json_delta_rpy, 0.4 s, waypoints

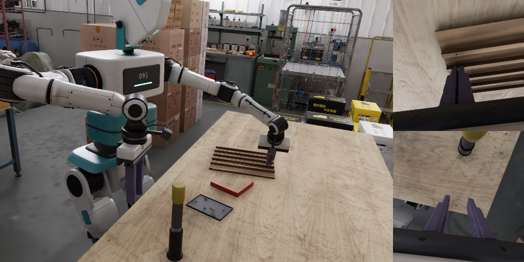R 420 -331 177, 0 0 -100, 34 -94 0, 38. L 548 420 48, -20 47 -86, -92 -39 0, 2. Base. Camera 982 -924 678, -50 80 -35, 83 55 7

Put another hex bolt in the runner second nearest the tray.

{"left": {"position": {"x": -2.9, "y": 7.0, "z": -8.3}, "grip": 0.00}}
